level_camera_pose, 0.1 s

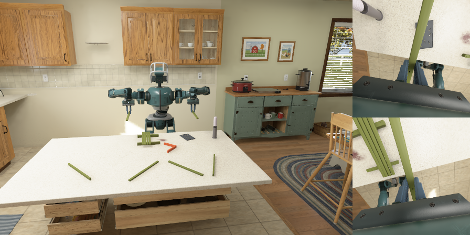R -453 556 2033, -1 100 0, -99 -1 -11, 17. L 167 559 2102, 0 100 0, -99 0 -11, 17. Base. Camera 1568, 0 29 96, 100 0 0
R387639758499600500401499489017 L542640775500600500401500489017 B500500500

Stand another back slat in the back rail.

R387639758499600500401499489000 L542640776500600500401500489000 B501500503
